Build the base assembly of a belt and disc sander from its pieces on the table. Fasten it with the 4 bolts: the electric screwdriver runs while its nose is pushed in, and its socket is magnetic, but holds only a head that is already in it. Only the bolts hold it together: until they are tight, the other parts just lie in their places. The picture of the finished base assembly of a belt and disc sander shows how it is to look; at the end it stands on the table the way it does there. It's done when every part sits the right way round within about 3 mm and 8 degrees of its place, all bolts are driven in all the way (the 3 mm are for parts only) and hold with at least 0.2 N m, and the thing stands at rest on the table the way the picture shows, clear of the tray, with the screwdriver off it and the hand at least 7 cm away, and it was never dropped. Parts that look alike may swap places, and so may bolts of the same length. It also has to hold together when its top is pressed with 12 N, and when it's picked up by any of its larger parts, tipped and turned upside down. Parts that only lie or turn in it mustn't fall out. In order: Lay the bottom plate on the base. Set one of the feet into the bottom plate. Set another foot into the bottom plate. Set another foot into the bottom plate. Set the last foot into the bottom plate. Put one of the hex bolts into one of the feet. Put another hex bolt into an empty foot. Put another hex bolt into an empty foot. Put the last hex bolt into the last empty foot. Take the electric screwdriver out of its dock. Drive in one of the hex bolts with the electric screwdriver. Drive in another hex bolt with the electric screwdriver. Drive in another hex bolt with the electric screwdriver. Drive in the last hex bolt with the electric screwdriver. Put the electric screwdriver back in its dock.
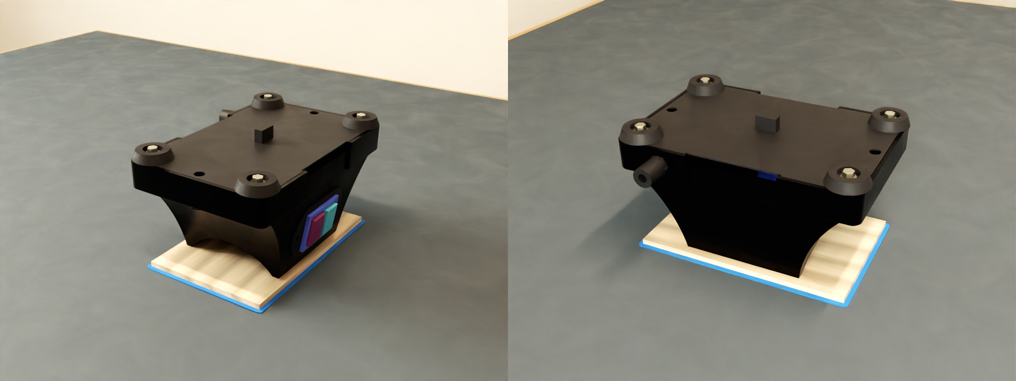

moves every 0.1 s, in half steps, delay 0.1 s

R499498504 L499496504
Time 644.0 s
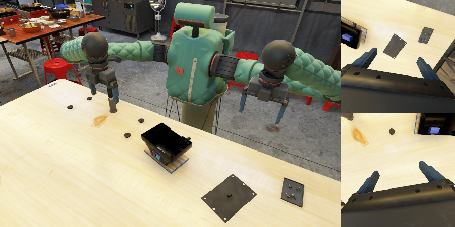C538 R436627438498600500586501449110e372616538 L580617400500600504584502446110e680617450

hold
hold
R500496502 L500496502
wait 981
L498498502498500500500
L496502499496498502500
L491504493496498502500
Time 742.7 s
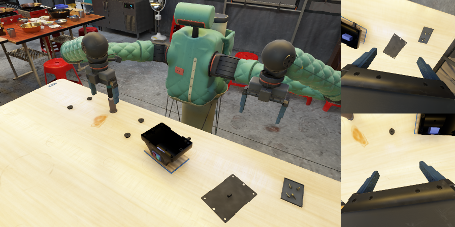C538 R436627438498600500586501449110e372616538 L580617400500600504584502446110e680617450

L489508489494496503500
L486510486491496505500
L486512484489496507500
L483516480487494508500
L481518474485494508500
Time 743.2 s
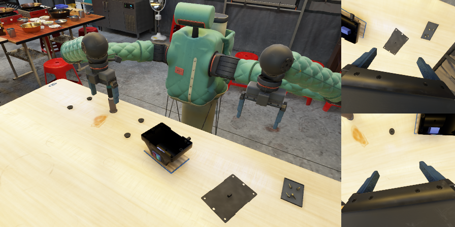C538 R436627438498600500586501449110e372616538 L577621396496600497586502449110e680619450

L478520470485496508500
L476520467481494510500e498504498
L473520465479494513500
L473518463477496513500
L471520461475496513500
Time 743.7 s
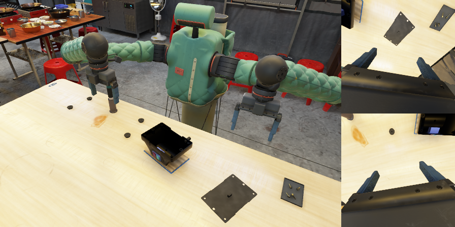C538 R436627438498600500586501449110e372616538 L571627386488597481589502454110e681621451

L469520460474496515500
L466518458474498515500e502508500
L466516458470500518500
L465510460468502518500
L463508460468506518500
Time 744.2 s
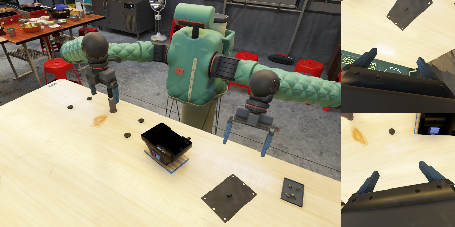C538 R436627438498600500586501449110e373616538 L562633374475588458589504455110e683624452

L461502463468508518500e502510500
L458496467466510520500
L452486472464514521500
L453478476464516519500
L451470478462520519500
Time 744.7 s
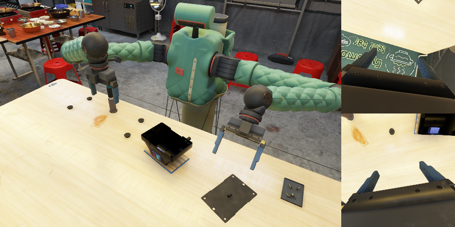C538 R436627438498600500586501449110e372616538 L551634364457565438584504446110e684627453

L450462484460522519500e495506495
L450456490460524519500
L449450498460528517500
L448448504458530515500
L449448514457532513500
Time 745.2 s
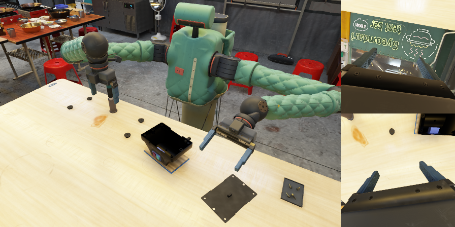C538 R436627438498600500586501449110e372616538 L537624359434532432571495429110e684630452

L451454524457534513500
L456458534459536511500e488502487
L457464546459538509500
L461472555459538507500
L464484563458540505500
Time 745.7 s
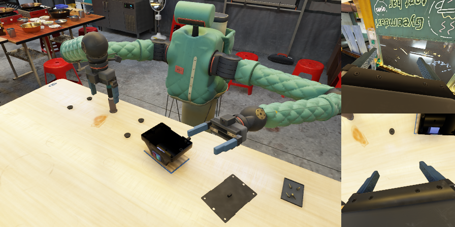C538 R436627438498600500586501449110e372615538 L524613365413500451547471417110e683631451

L470488566458540503500e484506486
L475492574456542500500e484508486
L482500579451542494500
L486504582444542491500e482502482
L492510582438542490500
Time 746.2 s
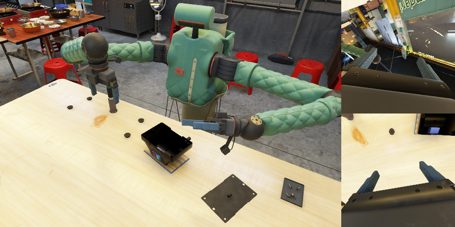C538 R436627438498600500586501449110e373617538 L515611384401488490515436424110e681632449

L499522573436540486500
L504532564435538482500e477502481
L508536549439534479500
L515542536441532479500
L520544530441532477500e477498481
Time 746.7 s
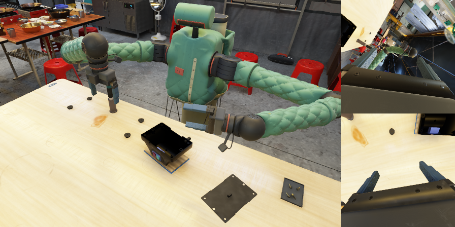C538 R436627438498600500586501449110e372617538 L515618403405509529483405473110e678632446

L525550519446530474500
L531554504448528472500
L536552496452526472500e480498482
L539550487456524469500
R500498504 L544546478458520469500
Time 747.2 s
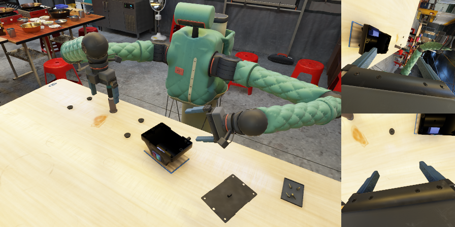C538 R436627438498600500586501449110e372616538 L523633406421548539461413530110e675631444

L547538474460518469500e480500484
L549534470464518468500
L548530466468516468500
L548522466472514467500e478500485
L548514466474512469500
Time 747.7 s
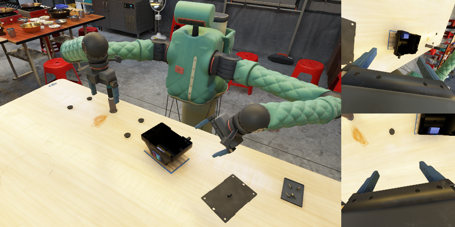C538 R436627438498600500586501449110e372615538 L536645398447580527448444565110e672629442

L546508464476508471500
L544502466476506473500e482498486
L544502468479506474500
L541500471483506476500
L537494473485504478500
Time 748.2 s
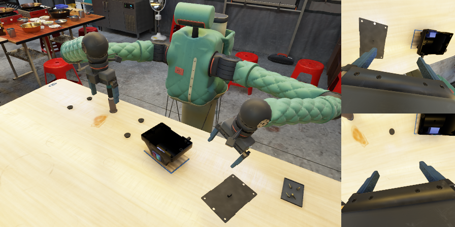C538 R436627438498600500586501449110e372616538 L549649388472595511443475578110e670629440

L533492478487502479500e482502486
L530492480490502481500
L526492485490500483500
L523492487492500487500
L519490490493500489500
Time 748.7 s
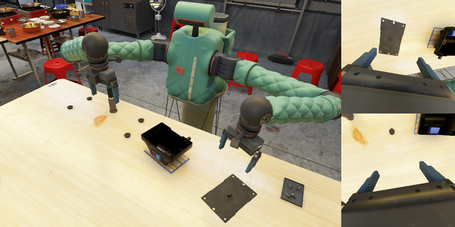C538 R436627438498600500586501449110e372616538 L558648381491600500442495581110e668628439

L515492492495500491500
L510492497497500494500
L504494500498500496500
hold
hold
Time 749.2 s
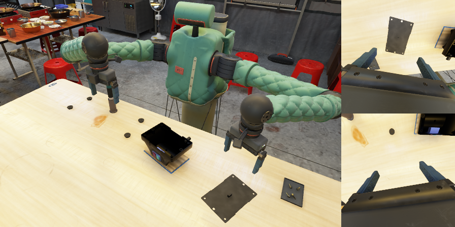C538 R436627438498600500586501449110e372615538 L562648379498600496442502581110e668627439

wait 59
L500496502500500500495
L500504502
L500518504500500500481
L500536504
L500552502500500500480
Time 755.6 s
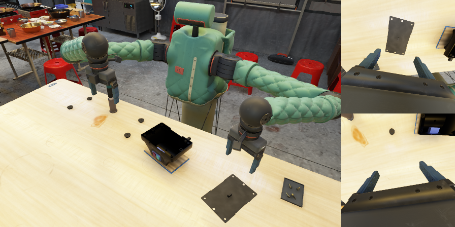C538 R436627438498600500586501449110e372615538 L562651379498600496442502581091e668628439

L500568504
L499576504498500500481
L499582504
L498580502500500500486e500520498
L498570502
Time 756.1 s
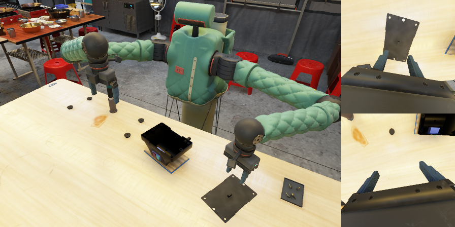C538 R436627438498600500586501449110e372616538 L562672379498600496442503582042e671634441

L499558504498500500494
L499542504
L498524502
L498510502500500502500
hold
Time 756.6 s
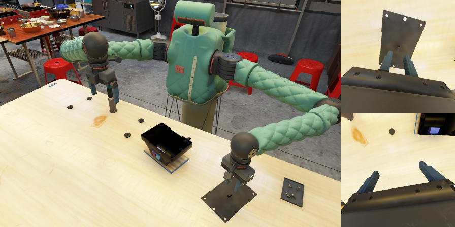C538 R436627438498600500586501449110e372615538 L562685379498600495442503581032e672637441

hold
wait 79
L500496504500500500503
L500504504
L500516504500500498495
L500532502
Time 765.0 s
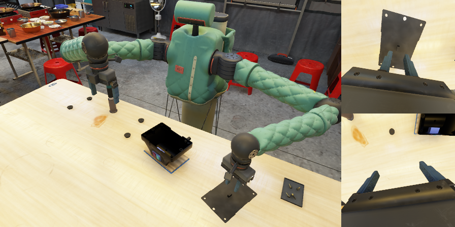C538 R436627438498600500586501449110e372615538 L562686379497600496442502581034e673637442

L500548502
L502548502
L502540504
L500524504
L500512504
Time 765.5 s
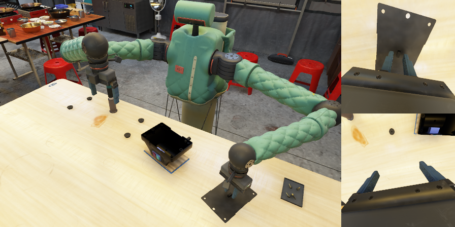C538 R436627438498600500586501449110e372615538 L562698379498600496442503581027e673641442

L500502502
L498500500
L498498502500500500473
hold
L500496502
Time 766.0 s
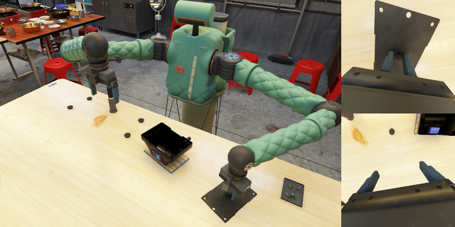C538 R436627438498600500586501449110e372615538 L562700379498600496442502581025e673641442

hold
hold
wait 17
L500492502
L500490502
L500482502
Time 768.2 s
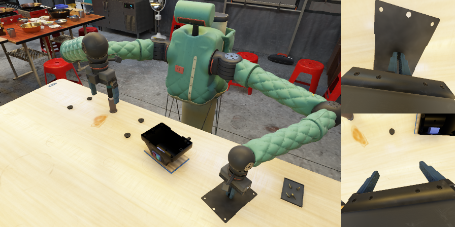C538 R436627438498600500586501449110e372615538 L563700379498600496442502582007e673641442

L499478504
L499472504
L499468504
L495462509500504500500
L488456516500512500500
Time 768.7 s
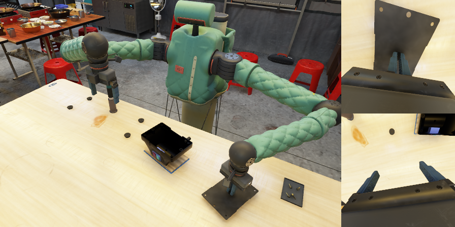C538 R436627438498600500586501449110e372615538 L562694380498600496442502582007e673640442

L479446527500518500500e484486488
L470438536500526500500
L463432545500532500500
L458432552500534500500
L456434554500536500500
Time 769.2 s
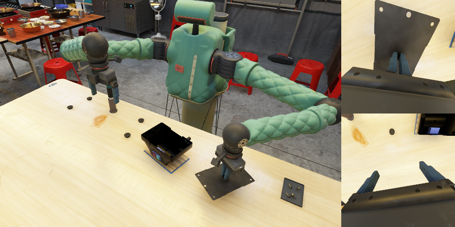C538 R436627438498600500586501449110e372614538 L555679389497600496463503593007e671636440

L455440558500538500500
L449446563500538500500e465484476
L446452565500538500500
L444462569502538500500
L444472571502538500500
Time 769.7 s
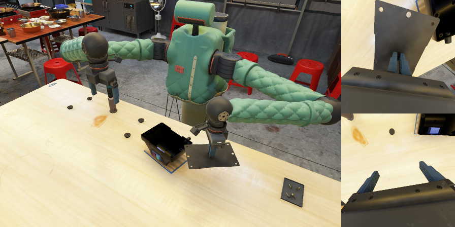C538 R436627438498600500586501449110e372615538 L542665405496600497498503600007e664632435

L445478573500538500500
L445482573500538500500e452492474
Re505508491 L443488574500538500500
L439490576500536500500
L439492576500536502500
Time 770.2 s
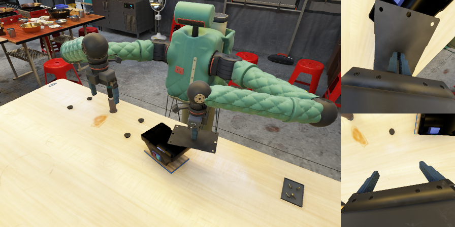C538 R436627438498600500586501449110e372616538 L527661425496600498534503594007e652629429

L441500576502536500500
L440496572502534500500
L441494574500536500500
L450494565500532502500
L457496558500528502500
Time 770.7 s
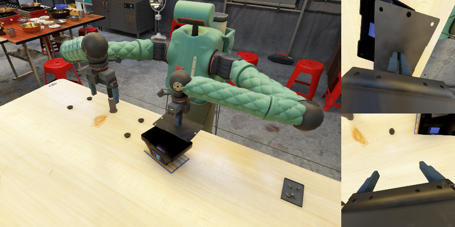C538 R436627438498600500586501449110e372615538 L511661445496600500564502577007e634628421

L471496540500518500500
L481496527500512500500
L490494513
hold
hold
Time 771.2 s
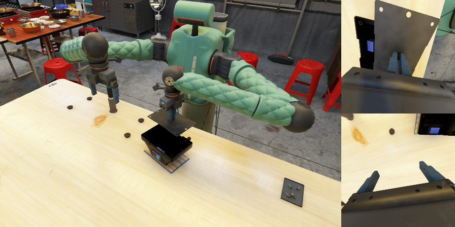C538 R436627438498600500586501449110e372615538 L506661452495600501573503568007e624628418

hold
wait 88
L498498498
L497502492
L494506481
L490510469
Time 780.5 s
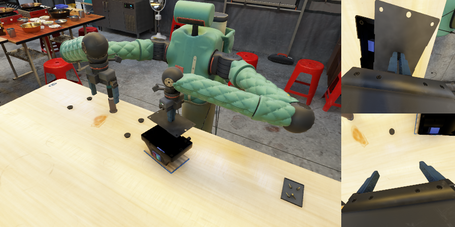C538 R436627438498600500586501449110e372615538 L505662450495600501573503568007e624628418

L487514461
L487518457498500500500e496512499
L488520455
L489516457
L489516463498500502500
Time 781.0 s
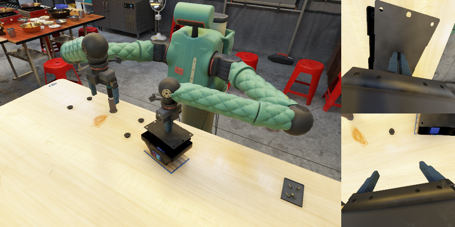C538 R436627438498600500586501449110e372616538 L502668438495600501573503568007e624631418

L493520473
L496516484
L497512494
L498508502
L499502504
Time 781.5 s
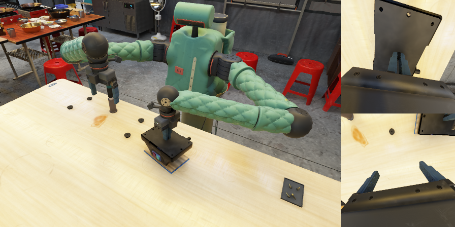C538 R436627438498600500586501449110e372615538 L501673432494600500573504568007e624634418

L497500504
L495500505
L495500505
L497500506
L501498506
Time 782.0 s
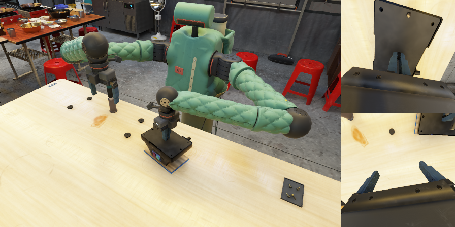C538 R436627438498600500586501449110e372616538 L500674433494600500573504568007e623635418

L503500508
hold
L503500506
L505500505
L504502503500502498500
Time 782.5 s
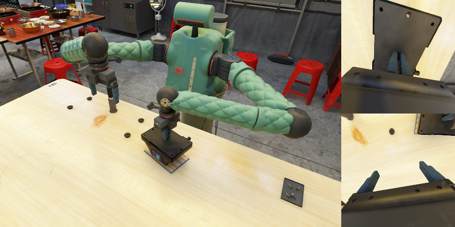C538 R436627438498600500586501449110e372616538 L500674433495600500573504568007e624635418

L504502503502500498500
L504502501
L504502501502500498500
hold
L502502502
L500502502
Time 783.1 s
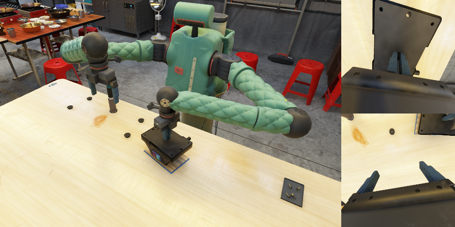C538 R436627438498600500586501449110e372616538 L500674433495600501573503568007e624635418

hold
hold
L500500504
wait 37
L500502502500500498519
hold
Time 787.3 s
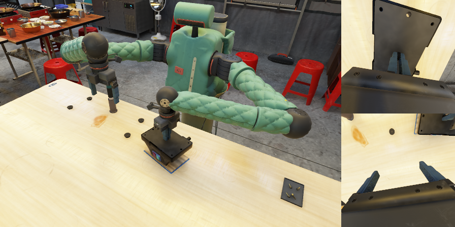C538 R436627438498600500586501449110e372616538 L500674433495600501573503568007e623635418

hold
L498500502500500500500
hold
L500498504
hold
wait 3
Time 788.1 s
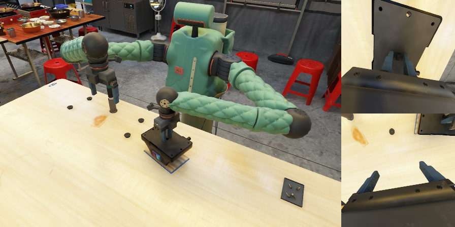C538 R436627438498600500586501449110e372616538 L500675433496600501573502568026e623635418

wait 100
L498494502
L498490502
L500484504
L500478504
L499472504
L495470505500500500504
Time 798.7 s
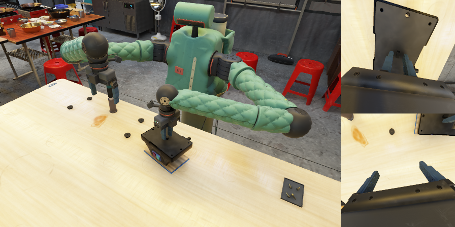C538 R436627438498600500586501449110e372616538 L500671433496600501573502568026e623634418

L483474510
L468476520500500500504
L452482532
L437488544500500500504
L428498551e412494487
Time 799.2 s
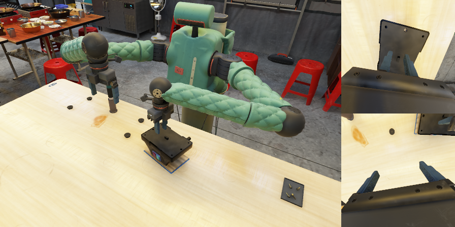C538 R436627438498600500586501449110e372616538 L492666438496600502573502568036e615631416

L424508552498500500505
L422518552
L424526550500500500504
L423532548
L425538548500500502505
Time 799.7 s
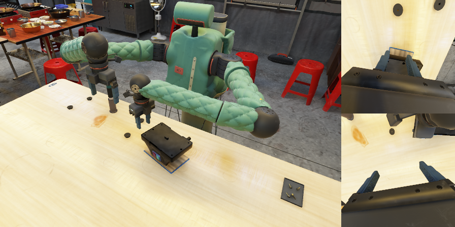C538 R436627438498600500586501449110e372615538 L471671452496600501573502568045e591631413

L431544545
L435548542500500502503e422526506
Re503510494 L442546539
L454538534e443524509
L469530524
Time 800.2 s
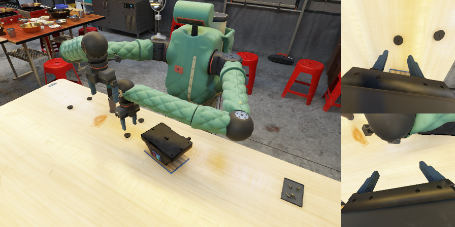C538 R436627439498600500586501449110e372615538 L452684464496600502573502568053e569636415

L479508513
L493506509
L500500504498500500504
L502496500
hold
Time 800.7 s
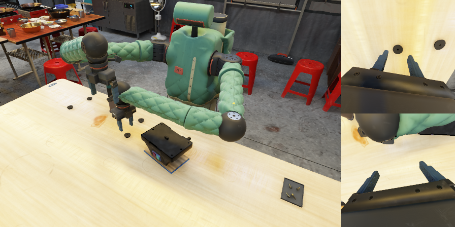C538 R436627438498600500586501449110e372615538 L448687466496600501573503568053e563638416

L502498500500500500497
hold
hold
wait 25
L502498502500500500503
L502506502
